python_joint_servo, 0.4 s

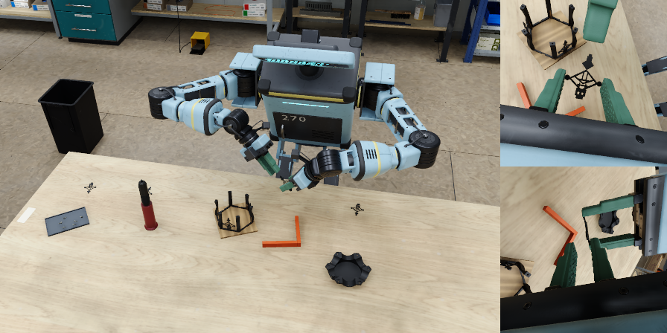R joints 124 53 -87 131 87 -48 101, 437 -68 985, 25 66 -71, 24 67 71, 20. L joints 119 31 -88 101 -59 60 129, 455 -14 951, -25 -65 -72, -93 37 -1, 47. Torso joints 367. Base. Camera 1745 185 2098, -75 -19 -64, -23 97 -3
right.servo_j([2.160, 0.924, -1.525, 2.289, 1.522, -0.845, 1.771])
right.gripper.move(0.020)
left.servo_j([2.074, 0.540, -1.539, 1.756, -1.028, 1.046, 2.258])
left.gripper.move(0.047)
torso.move(0.367)
base.move(0.000, 0.000, 0.000)

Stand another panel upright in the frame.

left.servo_j([2.078, 0.531, -1.542, 1.760, -1.029, 1.030, 2.294])
left.gripper.move(0.043)
